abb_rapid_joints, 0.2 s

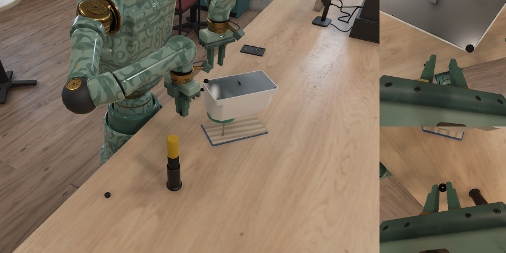R joints 78 58 -62 125 -142 128 123, 426 -256 152, 0 0 -100, 96 -29 0, 16. L joints 117 0 -92 87 139 -108 90, 444 -70 234, 0 0 -100, -50 -86 0, 28. Torso joints 245. Base. Camera 835 -935 786, -37 65 -66, 87 50 1
T_ROB_R: MoveAbsJ [77.8,58.4,-61.9,124.8,-142.4,128.4,123.4], vmax, fine, tool0;
T_ROB_R: g_MoveTo 16.2;
T_ROB_L: MoveAbsJ [116.8,0.5,-92.2,87.2,139.4,-107.9,90.4], vmax, fine, tool0;
T_ROB_L: g_MoveTo 28.1;
Set_torso [244.8];
Set_base [0.0,0.0,0.0];

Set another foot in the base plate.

T_ROB_R: MoveAbsJ [87.6,52.5,-65.8,117.7,-140.9,132.5,111.2], vmax, fine, tool0;
T_ROB_R: g_MoveTo 0.3;
T_ROB_L: MoveAbsJ [117.0,1.1,-92.7,87.9,139.5,-107.5,91.5], vmax, fine, tool0;
Set_base [0.0,-0.2,0.0];
